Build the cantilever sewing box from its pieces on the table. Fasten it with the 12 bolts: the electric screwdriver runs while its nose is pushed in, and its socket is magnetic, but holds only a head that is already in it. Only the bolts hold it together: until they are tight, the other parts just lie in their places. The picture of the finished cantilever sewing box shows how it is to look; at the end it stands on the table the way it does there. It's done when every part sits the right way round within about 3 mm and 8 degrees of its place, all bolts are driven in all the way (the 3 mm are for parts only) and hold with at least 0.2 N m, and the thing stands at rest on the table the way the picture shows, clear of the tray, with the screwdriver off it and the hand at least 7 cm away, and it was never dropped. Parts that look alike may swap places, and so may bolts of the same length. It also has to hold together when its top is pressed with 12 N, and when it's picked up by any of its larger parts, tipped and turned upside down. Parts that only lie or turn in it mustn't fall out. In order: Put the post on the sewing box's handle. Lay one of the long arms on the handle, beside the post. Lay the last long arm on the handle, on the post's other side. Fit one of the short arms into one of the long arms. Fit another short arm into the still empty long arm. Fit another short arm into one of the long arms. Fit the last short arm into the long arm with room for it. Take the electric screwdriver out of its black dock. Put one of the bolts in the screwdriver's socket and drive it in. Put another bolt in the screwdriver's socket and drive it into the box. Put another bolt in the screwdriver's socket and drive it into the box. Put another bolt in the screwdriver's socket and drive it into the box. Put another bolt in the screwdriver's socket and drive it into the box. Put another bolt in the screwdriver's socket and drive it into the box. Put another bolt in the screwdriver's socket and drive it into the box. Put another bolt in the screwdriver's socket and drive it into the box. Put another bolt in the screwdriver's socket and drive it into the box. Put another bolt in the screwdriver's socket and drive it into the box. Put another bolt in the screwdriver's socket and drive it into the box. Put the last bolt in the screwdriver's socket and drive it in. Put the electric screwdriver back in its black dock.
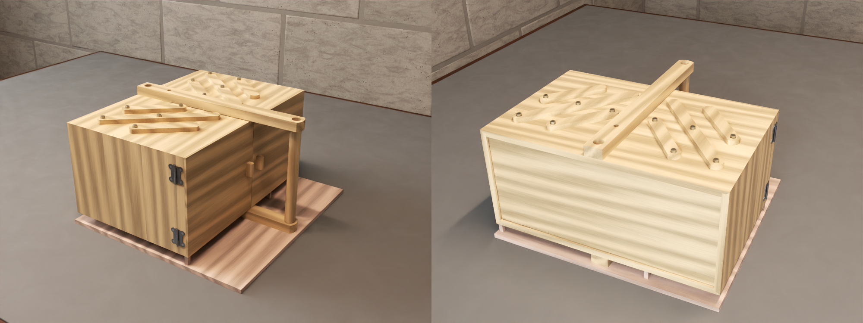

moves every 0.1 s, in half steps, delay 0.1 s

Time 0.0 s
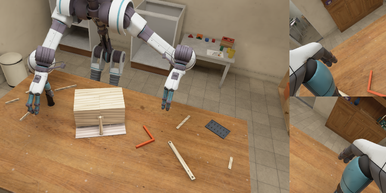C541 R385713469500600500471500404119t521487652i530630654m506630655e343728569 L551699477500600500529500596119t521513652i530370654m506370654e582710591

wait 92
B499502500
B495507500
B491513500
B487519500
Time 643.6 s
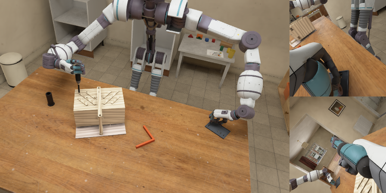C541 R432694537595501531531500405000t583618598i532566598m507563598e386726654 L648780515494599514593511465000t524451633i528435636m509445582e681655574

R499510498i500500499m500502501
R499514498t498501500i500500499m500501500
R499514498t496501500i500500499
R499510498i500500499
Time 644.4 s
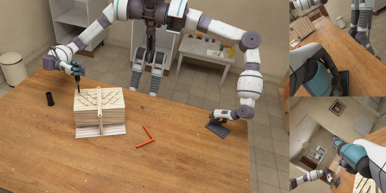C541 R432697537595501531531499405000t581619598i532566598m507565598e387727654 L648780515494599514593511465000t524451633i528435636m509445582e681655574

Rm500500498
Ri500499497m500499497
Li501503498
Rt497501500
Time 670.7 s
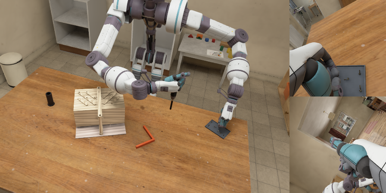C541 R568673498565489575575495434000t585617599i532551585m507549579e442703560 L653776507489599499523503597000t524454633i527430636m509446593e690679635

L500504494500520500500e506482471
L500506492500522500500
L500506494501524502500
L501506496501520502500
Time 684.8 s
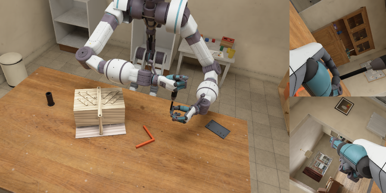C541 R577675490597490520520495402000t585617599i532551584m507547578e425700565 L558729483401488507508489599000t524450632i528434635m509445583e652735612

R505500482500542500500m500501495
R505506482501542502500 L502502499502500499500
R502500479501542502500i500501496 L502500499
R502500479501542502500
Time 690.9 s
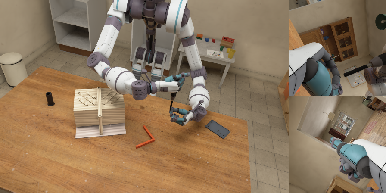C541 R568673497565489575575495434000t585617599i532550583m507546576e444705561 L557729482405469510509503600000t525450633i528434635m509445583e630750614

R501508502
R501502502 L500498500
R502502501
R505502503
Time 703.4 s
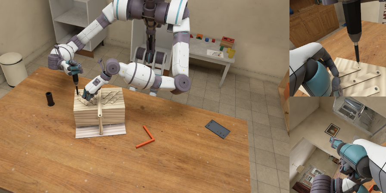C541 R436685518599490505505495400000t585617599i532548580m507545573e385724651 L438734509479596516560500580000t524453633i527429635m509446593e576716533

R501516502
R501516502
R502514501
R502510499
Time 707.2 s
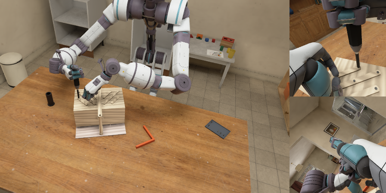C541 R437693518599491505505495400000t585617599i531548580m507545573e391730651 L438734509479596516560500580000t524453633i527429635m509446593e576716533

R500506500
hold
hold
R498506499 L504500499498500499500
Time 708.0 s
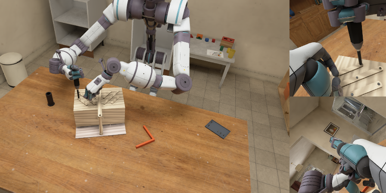C541 R437693519599491505505495400000t585617599i531548580m507545573e391731651 L442734509484598512561500579000t524453633i527429635m509446593e577715532

L584486495483514478500e561462479
L594484494486520481500
R499506498 L600484492492526488500
R499508498 L602486492498528494500
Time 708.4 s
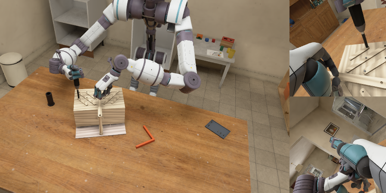C541 R437693519599491505505495400000t585617599i531548580m507545573e391730651 L460731507498600501569501572000t524453633i527429635m509446593e589708528

L603482489501530498500e615462507
L606482491504530499500
L606482491504530501500
L604486491506530500500
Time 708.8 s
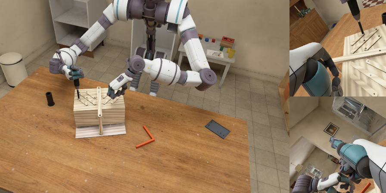C541 R437694518599491505505495400000t585617599i531548580m507545573e391731651 L482727506500600501583500556000t524453633i527429635m509446593e612701530

R500508500 L602488492504530501500
L604490491504528501500
L606492492504526501500
L606494492504526501500e592450541
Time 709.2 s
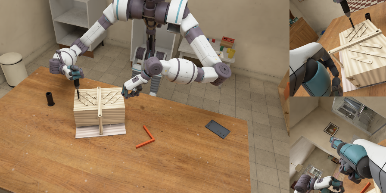C541 R437694519599491505505495400000t585617599i531548580m507545573e392731652 L503725505500600502593499538000t524453633i527429635m509446593e634694537

L606498491504528499500
L604502491504526499500
R498506499 L602502492504526501500
L602502492504526501500
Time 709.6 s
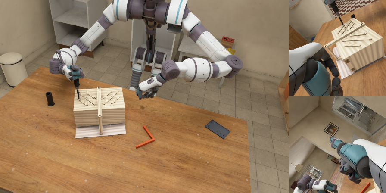C541 R437694519599491505505495400000t585617598i531548580m507544572e391731651 L525725504501600503598499520000t524453633i527429635m509446593e652684546

Ri501501496 L603498489504526501500
L604500491504526499500
R499508498 L605500489504526499500
L606502491504526499500
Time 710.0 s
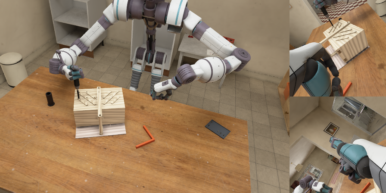C541 R437694519599492506505495400000t585617598i532547580m507544572e391731651 L546724502501600505600499501000t524453633i527429635m509446593e665677556

L605500489504526499500e538460536
L606502491504526499500
L607502488504526499500
R498508501 L605510489504526499500
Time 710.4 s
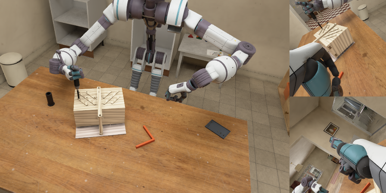C541 R437694518600492505505495400000t585617598i532547580m507544572e392731651 L568724501502600506598499483000t524453633i527429635m509446593e673669564

L604514491504526499500
L603522494504526499500
L601530494504528499500
L600536492504528499500
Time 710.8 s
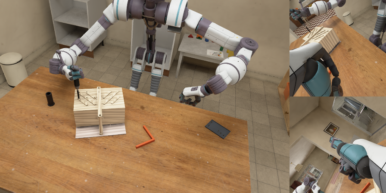C541 R437694519600492505505495400000t585617598i532547580m507544572e392731651 L590728499502600507594500465000t524453633i527429635m509446593e677665569

L598540491504528499500
L596542492504526499500
L593546490501526498500
L589552491501528498500e496506495
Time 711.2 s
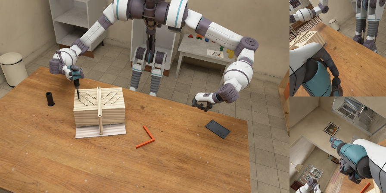C541 R437694518600492505505495400000t585617598i532547580m507544572e392731651 L610736498503600508585502447000t524453633i527429635m509446593e679664571

L582560494501528498500
L577568493502526499500
L573572492501526498500
L569576493503526497500
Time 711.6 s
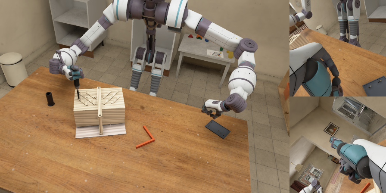C541 R437694519600492505505494400000t585617598i532547580m507544572e391731651 L627748497504600508574502432000t524453633i527429635m509446593e678667571

L565582495503526497500
L559586494501526498500
L553588494499526498500
L546582494499522498500
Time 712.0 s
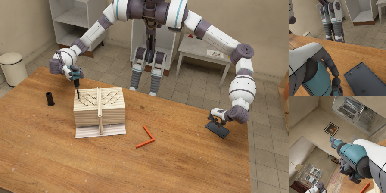C541 R437694518600492505505495400000t585617598i532547580m507544572e391731651 L640764496506599509560503420000t524453633i527429635m509446593e674674567

L536570495501518498500
L526552496501512498500
L513534496e488510489
L506518498499504498500
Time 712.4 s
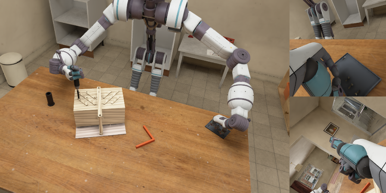C541 R437694518600492505505495400000t585617598i532547580m507544572e391731651 L647777495506599509551505414000t524453633i527429635m509446593e669682564

L499508498
hold
hold
hold
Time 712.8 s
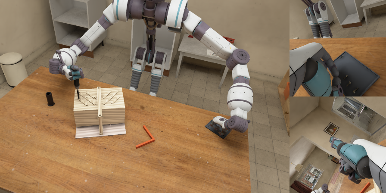C541 R437694519600492506505495400000t585617598i532547579m507544572e391731651 L647779495507599509549504413000t524453633i527429635m509446593e668682563

hold
L500500500
hold
hold
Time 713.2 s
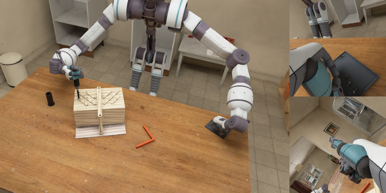C541 R437694519600492506505495400000t585617598i532547579m507544572e391731651 L647779495507599509549504413000t524453633i527429635m509446593e668682563

hold
hold
hold
hold
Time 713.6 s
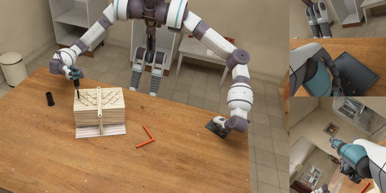C541 R437694519600492506505495400000t585617598i532547579m507544572e391731651 L647779495507599508549504413000t524453633i527429635m509446593e668682563

hold
hold
hold
hold
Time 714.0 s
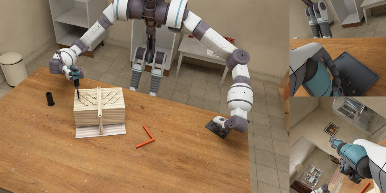C541 R437694519600492506505495400000t585617598i532547579m507544572e391731651 L647779495507599509549504413000t524453633i527429635m509446593e668682563

hold
L502504501
L504506505
L507512510
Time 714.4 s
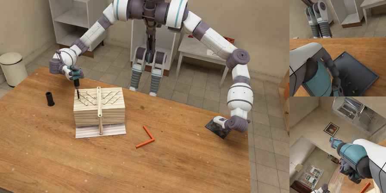C541 R437694519600492506505495400000t585617598i532547579m507544572e391731651 L648779495507599509549504413000t524453633i527429635m509446593e668682563

L509516514
L509520514
L508522512
L506520506
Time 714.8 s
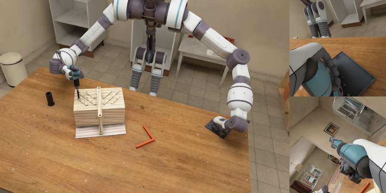C541 R437694519600492506505495400000t585617598i532547579m507544572e391731651 L649783498507599509549504413000t524453633i527429635m509446593e669682565

L502514501
L500508500
L499506502
hold
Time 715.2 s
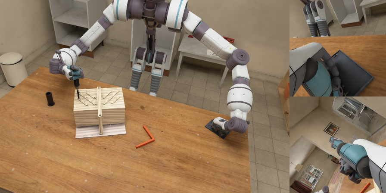C541 R437694518600492506505495400000t585617598i532547579m507544572e391731651 L650785499507599508550504413000t524453633i527430635m509446593e669683565

R499508498 Lt500501501
hold
Li500500501
hold
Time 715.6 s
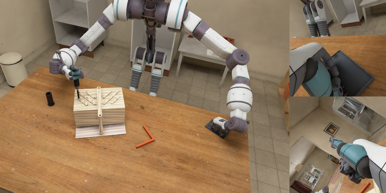C541 R437694518600492506505495400000t585617598i532547579m507544572e392731651 L650785499507599508549504413000t524453633i527430635m509446593e669683565

hold
Lt501501502
Lt500499501i500502500
Lt500496500i500505500
L500506500t500496500
Lt500496500
Lt501500500m500500499
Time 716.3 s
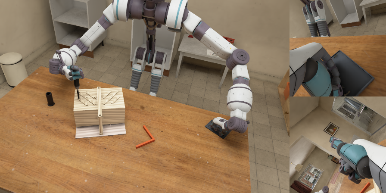C541 R437694518600492506505495400000t585617598i532547579m507544572e392731651 L650785499507599508550504413000t524451633i528434635m509446593e669683565

Lt501499499i501503499m500500497
Lm500501496
L499502498t500497499m500500496
L501498498m500500496
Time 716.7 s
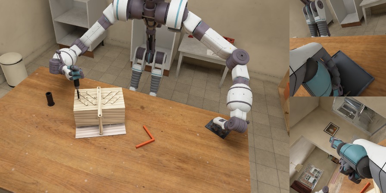C541 R437694519600492506505495400000t585617598i532547579m507544572e392731651 L650785499507599508549504413000t524451633i528435635m509446590e669683565

L499490498m500500496
L500484500m500500496
L498478501i500503498m500500496
L498480499m500499497
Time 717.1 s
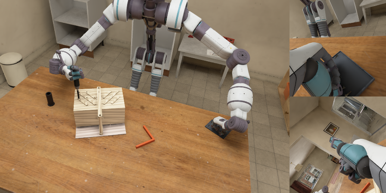C541 R437694518600492505505495400000t585617598i532547579m507544572e391731651 L650783499507599508549504413000t524450633i528435635m509446585e670682565

hold
hold
Lt501497499
hold
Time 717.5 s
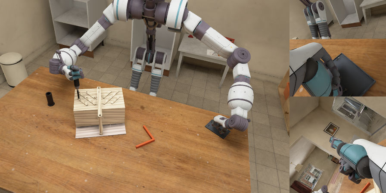C541 R437694518600492505505495400000t585617598i532547579m507544572e391731651 L650781499507599508549504413000t524450633i528435635m509445582e670681566

hold
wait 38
L498500501500498500500
R500502500 L489500499500496500500
R500496500 L476500497501490502500
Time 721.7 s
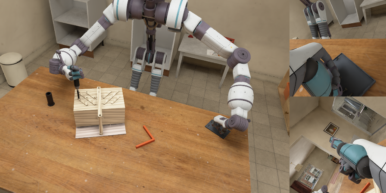C541 R437694518600492505505495400000t585617598i532547579m507544572e391731651 L650781499507599509550504413000t524450633i528435635m509445582e670681566

R506488498 L458498494501484504500
R517480495501496498500 L443498492500476506500
R539470492499492498500 L426496491500470508500
R560468490500490500500e503496468 L416496492503466510500
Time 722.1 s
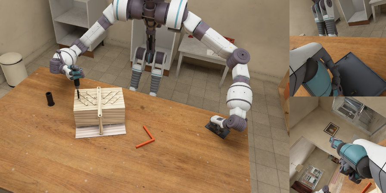C541 R438692518599491506506495400000t585617598i532547579m507544572e391731650 L642780498504599509559505419000t524450633i528435635m509445582e670682566

R581476486500488500500 L414496491505464511500
R595480483500484500500e515502447 L416496492508464512500e496508499
R605484482500482500500 L421492495510464512500
R605482482501482502500 L425488494510464514500
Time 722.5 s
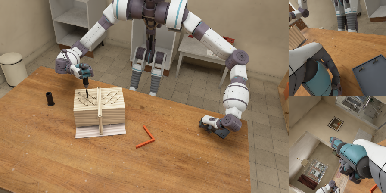C541 R454687516598489516515495401000t585617598i532547579m507544572e394731641 L624779496495599513576512437000t524450633i528435635m509445582e669685565

R606484484499482502500 L427486495512464513500
R606484484499482502500e528502433 L430486496515466514500
R605484482499482502500 L432484498515466514500
R604484478501484502500 L436484497517466514500
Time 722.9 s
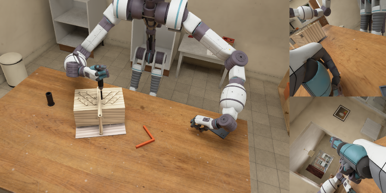C541 R476683513595489529529495404000t585617598i532547579m507544572e400733628 L608776495484597519588523459000t524450633i528435635m509445582e668687566

R606484478501484502500 L440482495517468514500
R609482479499482502500e543494422 L442480495519470515500t502497499
R611482479499482502500 L444478496522470516500
R610486477499484502500 L448476495522470516500e500506506
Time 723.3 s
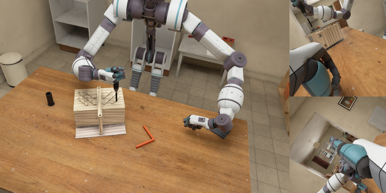C541 R497680509590489541541495409000t585617598i532547579m507544572e409733612 L595772494471592526592534483000t524450633i528435635m509445582e668689567

R609486479499484502500 L450478494522472516500t501497498
R605484482499484502500e555486427 L453476491522472516500
R602486483501482502500 L456480495524472516500
R602486483501482502500 L458476494526474515500
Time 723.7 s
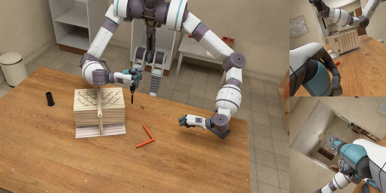C541 R520677505584489553553495415000t585617598i532547579m507544572e421731596 L584766493455583533589545508000t524450633i528435635m509445582e667691568

R605482482499484502500e565478432 L460474493526474517500
R608482484499484502500 L463476495526476517500e498528521
R610482483499484502500 L465476496526476517500e496538528
R609482481499484502500 L465476496526478517500e495540531
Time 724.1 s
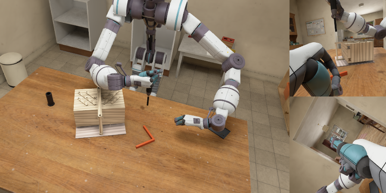C541 R541674502576489564563495423000t585617598i532547579m507544572e435727582 L575761492441571538580550532000t524450633i528435635m509445582e667695571

R602486483498484501500i500501496 L469474493526478517500e494538529
R592494486498486501500 L472476492527478519500e492540530
R572498490499488502500 L474474491527478519500e491542532
R553498494499492502500e529470470 L474472491527480519500e487542533
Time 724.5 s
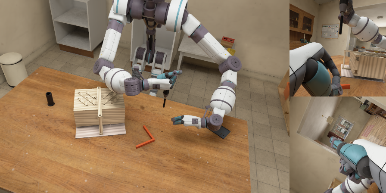C541 R562672499568489572572495431000t585617598i532547579m507544572e452721570 L568755490427555540568551553000t524450633i528435635m509445582e666703576

R529506498e503478482 L477474494529482518500t501496498m500500499e488544535
R510506499498500501500e489484491 L477474494529482518500m500500498e486544538
L479474494527482521500m500499497e485546538
L483476491527482521500e481546539
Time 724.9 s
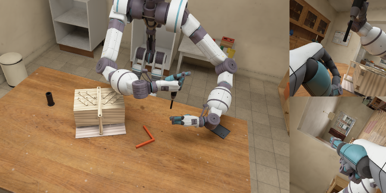C541 R569672498565489575575495434000t585617598i532547579m507544572e456717566 L563749489416537539553546571000t524450633i528435635m509445582e663711583

R500500500 L487480491527482521500e478548538
L489478491528484523500m500500499e477548541
L489480493530484522500e473550542
L489478493528484523500e471548542
